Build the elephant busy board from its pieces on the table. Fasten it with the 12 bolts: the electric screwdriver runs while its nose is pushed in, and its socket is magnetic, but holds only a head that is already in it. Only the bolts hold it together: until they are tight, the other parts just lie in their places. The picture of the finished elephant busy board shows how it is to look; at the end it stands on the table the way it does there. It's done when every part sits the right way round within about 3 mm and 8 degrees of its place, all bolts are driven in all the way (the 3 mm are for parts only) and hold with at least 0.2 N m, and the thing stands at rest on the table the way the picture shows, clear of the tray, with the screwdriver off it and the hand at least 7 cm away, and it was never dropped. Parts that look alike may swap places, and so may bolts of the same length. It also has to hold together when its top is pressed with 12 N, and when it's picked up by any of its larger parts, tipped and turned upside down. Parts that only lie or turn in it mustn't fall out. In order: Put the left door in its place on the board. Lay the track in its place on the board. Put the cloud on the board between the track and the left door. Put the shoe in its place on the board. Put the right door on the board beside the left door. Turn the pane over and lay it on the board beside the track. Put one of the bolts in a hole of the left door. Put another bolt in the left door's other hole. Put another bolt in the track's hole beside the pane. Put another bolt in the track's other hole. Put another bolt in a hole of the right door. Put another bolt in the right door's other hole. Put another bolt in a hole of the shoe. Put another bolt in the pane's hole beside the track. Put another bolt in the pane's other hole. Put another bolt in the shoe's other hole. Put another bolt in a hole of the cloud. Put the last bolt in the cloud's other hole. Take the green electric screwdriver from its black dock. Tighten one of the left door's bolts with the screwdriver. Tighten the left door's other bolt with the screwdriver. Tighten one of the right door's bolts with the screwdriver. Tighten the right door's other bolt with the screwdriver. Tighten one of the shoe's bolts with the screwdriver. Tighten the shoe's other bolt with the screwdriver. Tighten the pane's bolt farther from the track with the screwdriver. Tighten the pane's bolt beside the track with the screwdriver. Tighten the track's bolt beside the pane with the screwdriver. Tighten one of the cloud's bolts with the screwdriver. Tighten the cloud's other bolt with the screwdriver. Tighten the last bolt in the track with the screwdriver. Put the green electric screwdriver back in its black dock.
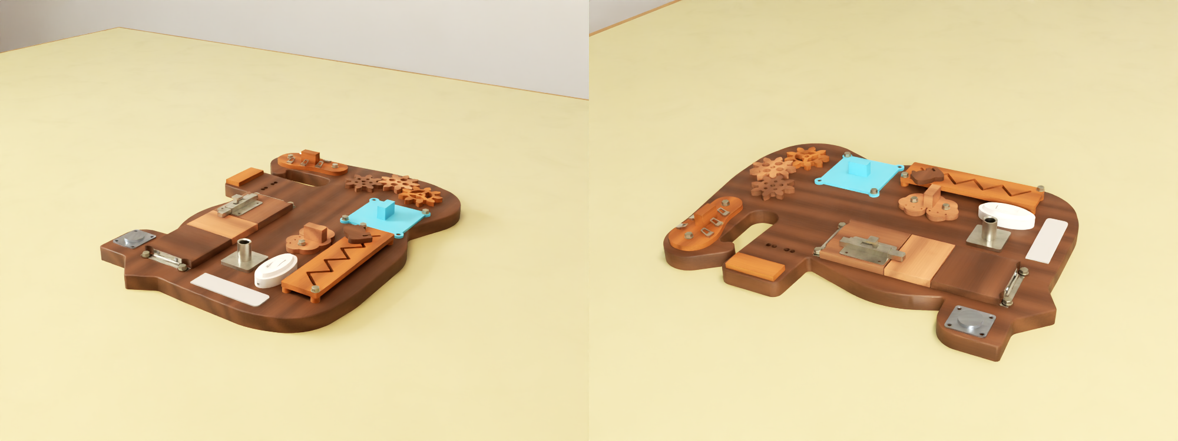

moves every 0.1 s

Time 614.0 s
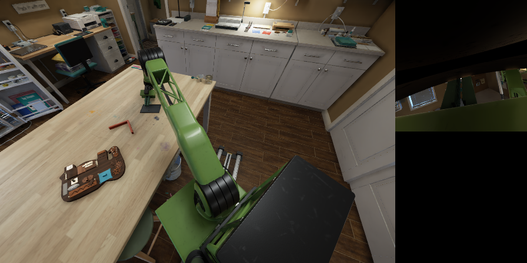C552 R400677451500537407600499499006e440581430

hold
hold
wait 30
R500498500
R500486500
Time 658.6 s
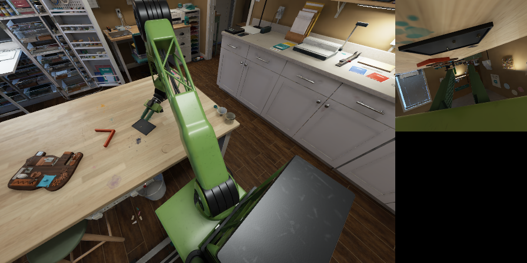C552 R408666402452536420585500448022e457536413

R501527499500498500500
R501521499
R501514500500499500500
R500509500
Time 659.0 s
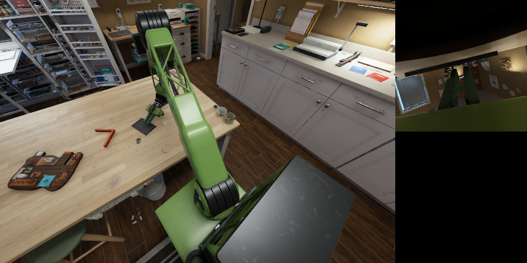C552 R409676402453536419587500450012e454544417

R500506499
hold
R500501500
hold
hold
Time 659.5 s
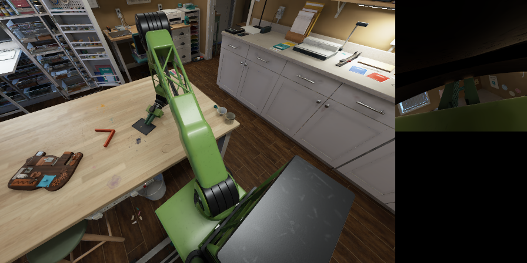C552 R409677402454536419587500450012e454545418

hold
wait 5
R500500500500500500488
hold
hold
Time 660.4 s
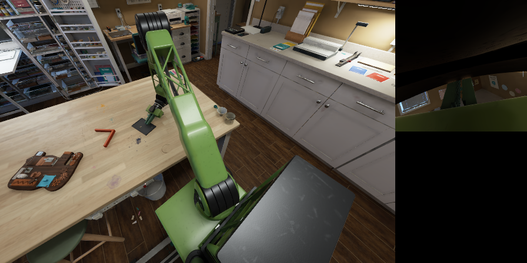C552 R409677402454536419587500450006e454545418

hold
hold
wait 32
R500496500
R500487500
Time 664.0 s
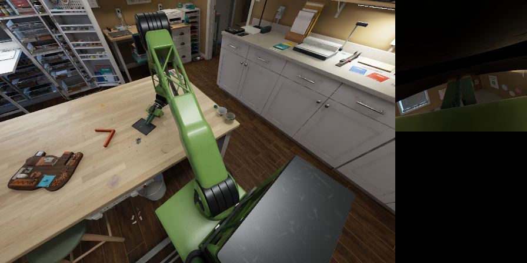C552 R409677402454536419587500450006e454544417

R500478500
R500472500
R500472500
R500477500
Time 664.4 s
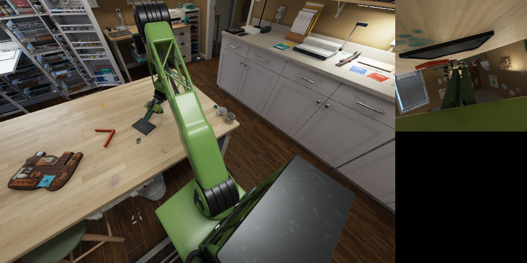C552 R409668402454537419587500450006e456536412

R500486500
R500494500
hold
hold
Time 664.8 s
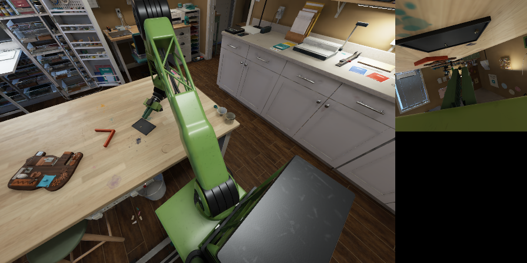C552 R409662402454536419587500450006e457533411

hold
B500500502
B500503511
R500500500 B501508526
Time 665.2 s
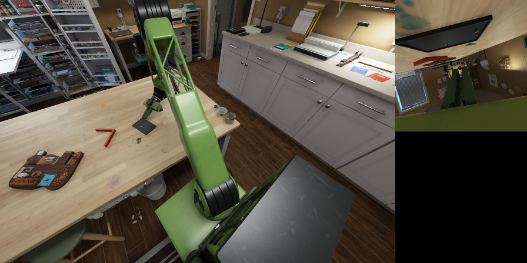C552 R409662402454536419587500450006e457533410

B502513544
B502516557
B503518564
B504519566
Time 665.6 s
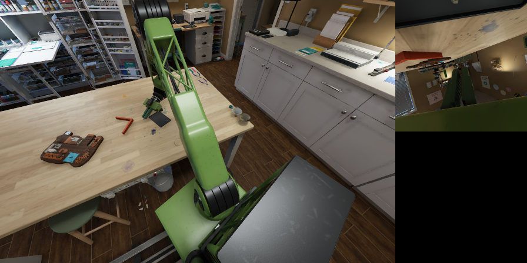C552 R409662402454536419587500450006e453533408

B505517562
B505514552
B503510537
B502505519
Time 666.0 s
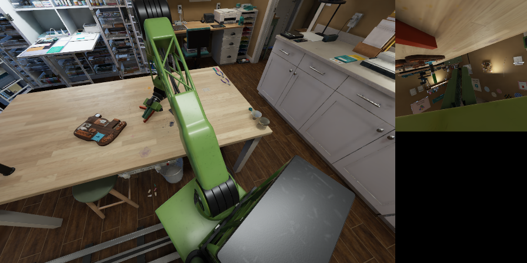C552 R409662402454536419587500450006e457533411

hold
hold
hold
hold
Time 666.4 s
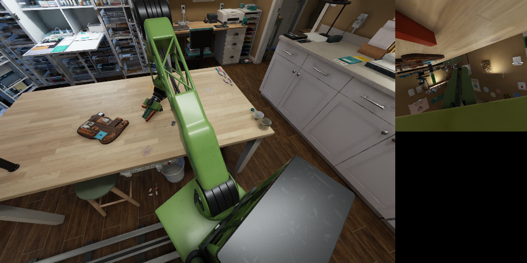C552 R409662402454536419587500450006e457533411

R500500500
hold
hold
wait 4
R495501499504500498500
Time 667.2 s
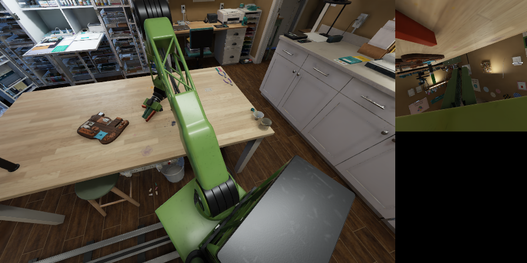C552 R409662402454537419587500450006e457533410

R489503498508501495500
R484504497512501493500
R481505498515502491500
R479505497517502490500
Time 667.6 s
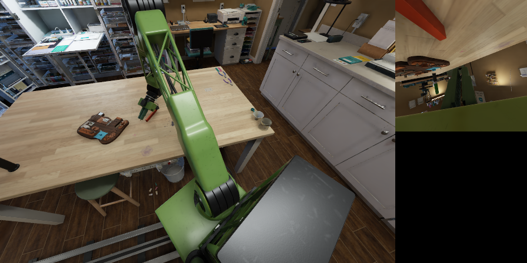C552 R401664401458556429586499448006e453526403

R478505497517501490500
R479505498516501490500
R480505498516502491500
R480504497517502491500
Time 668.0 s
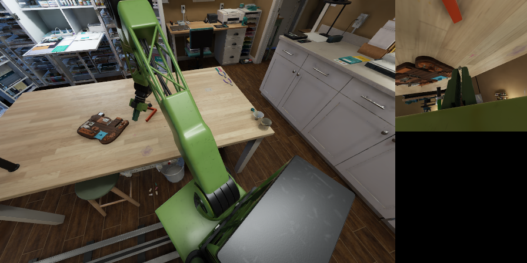C552 R392667400466576445584499446006e446518390

R479504497517501490500
R479503497516501489500
R480504498516502490500
R480503497516502490500
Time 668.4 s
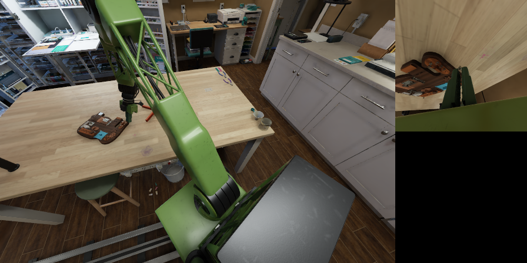C552 R384668399477591465583499444006e438512377

R480503497516501490500
R480504498516501489500
R481504497516502489500
R480503497515502490500
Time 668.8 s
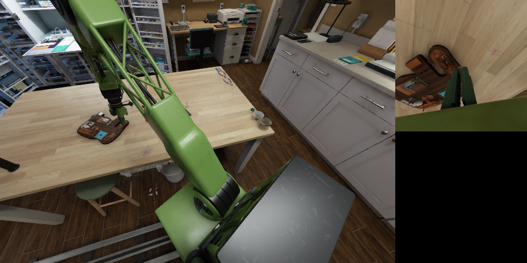C552 R375670398492599487582499442006e428510365

R481503498514501490500
R482503499514501490500
R482503498514501491500
R487506499510501493500
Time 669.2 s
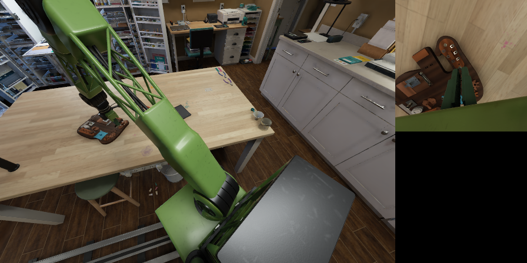C552 R367671397505600507581500441006e418512356

R494512500505501496500
R499512501502500499500
hold
hold
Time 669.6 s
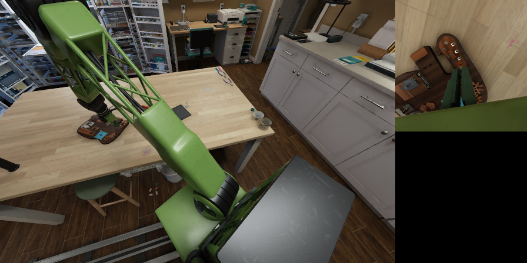C552 R366674397507599510581500441006e414515355

hold
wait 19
R500502500
R501504500500501499500
R501505500
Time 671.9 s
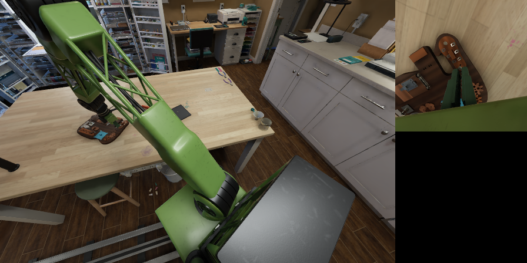C552 R367675397508599509580499440006e413516355

R500505499
R500504499
R500503500
hold
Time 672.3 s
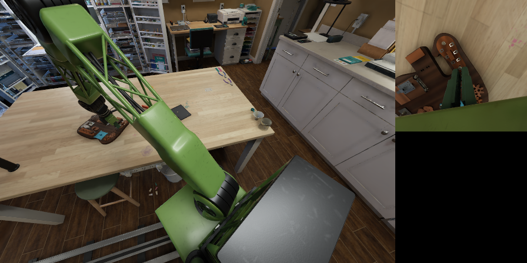C552 R367677397508599509580499440006e412517356

hold
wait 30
R500501500
hold
R500501500
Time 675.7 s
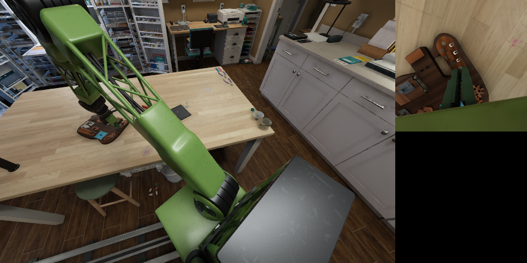C552 R367677397508599509580499440006e412517356

R500501500
hold
R500502500
hold
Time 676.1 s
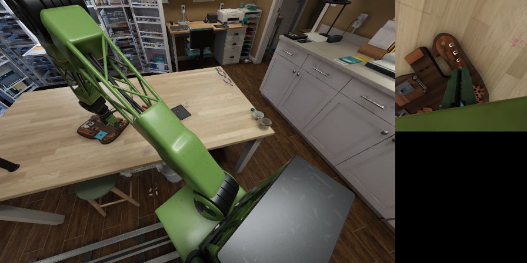C552 R367678397508599509580499440006e412517356

R500502500
R500502500
R500503500
hold
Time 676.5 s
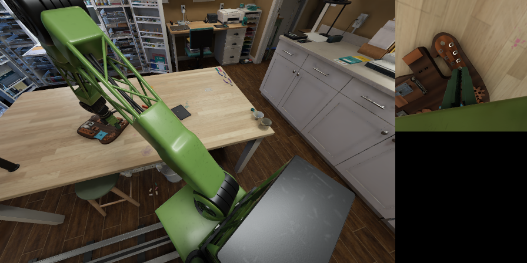C552 R367679397508599509580499440006e411518356

R500501500
R500501500
R500502500
hold
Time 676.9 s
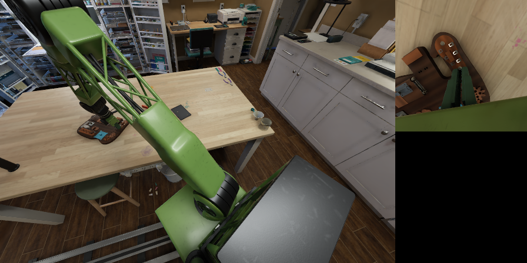C552 R366679397508599509580499440006e411518356

hold
hold
hold
hold
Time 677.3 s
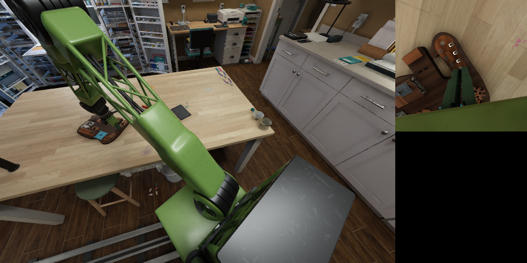C552 R366679397508599509580499440006e411518356

hold
hold
hold
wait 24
R500501500499500500514
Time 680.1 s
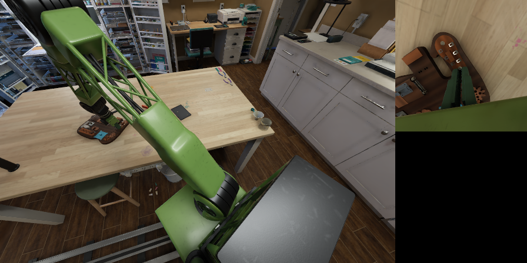C552 R366679397508599509580499440006e411518356

R500501500499500500506
hold
hold
hold
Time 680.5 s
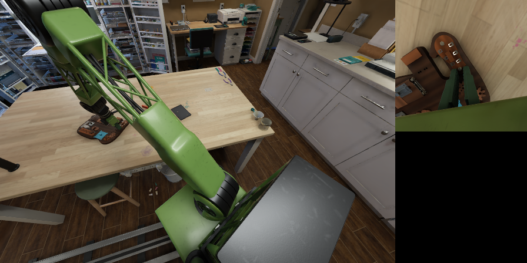C552 R366679397508599509580499440012e411519357

hold
hold
hold
hold
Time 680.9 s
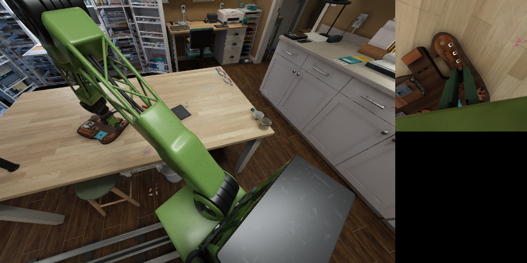C552 R366679397508599509580499440012e411519357

hold
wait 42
R500498500
R501486500
R502474500499500501500
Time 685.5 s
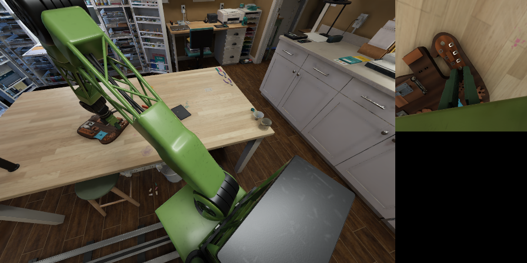C552 R367677397508599509580499440012e412517356

R509472499494501503500
R517480498488503506528
R523489497484504508500
R525495496483504509500
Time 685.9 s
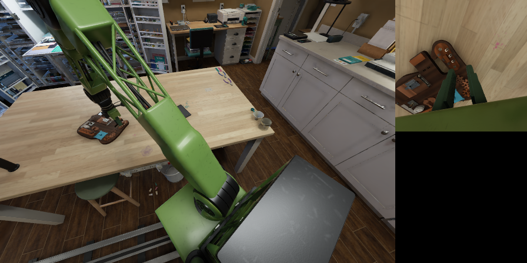C552 R373668396500600494578496438031e423510359

R525499497481504509500
R528498497480504511500
R529497497479503512500
R530496496479503513500
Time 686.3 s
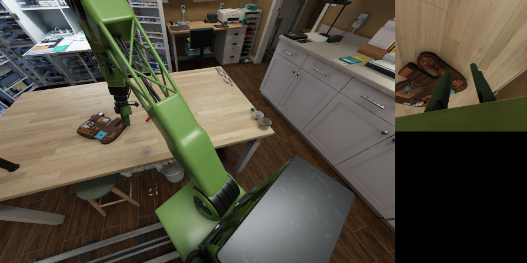C552 R384667394484593468576490436040e435509370

R530496496478503514500
R531496496478503515500
R531496497479503515500
R531496497480502516500
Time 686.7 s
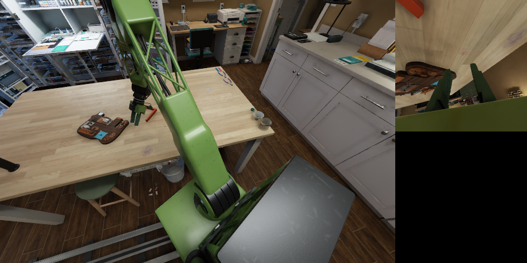C552 R397665392465575443576487436040e447514386

R530494497481502516500
R530494498482501515500
R526496498485501514500
R519498499489501511500
